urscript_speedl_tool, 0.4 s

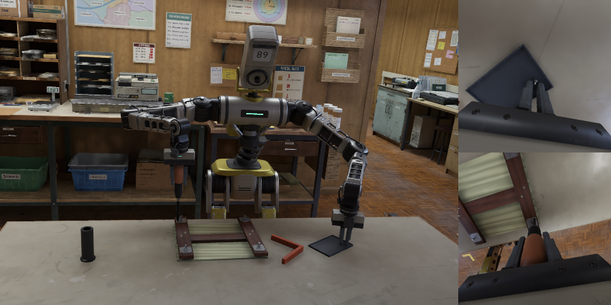R -152 558 1506, 1 100 1, -99 1 -14, 34. L 477 740 1453, 0 100 0, 99 0 -14, 10. Base. Camera 1515, 2 28 96, 100 -6 0

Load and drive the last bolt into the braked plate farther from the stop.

speedl(in_tool([0.000, 0.000, 0.011, 0.00, 0.00, 0.00]), a=5) # right
rq_move(198) # right
speedl(in_tool([0.000, 0.000, 0.000, 0.00, 0.00, 0.00]), a=5) # left
rq_move(232) # left
set_base([0.000, 0.000, 0.000])
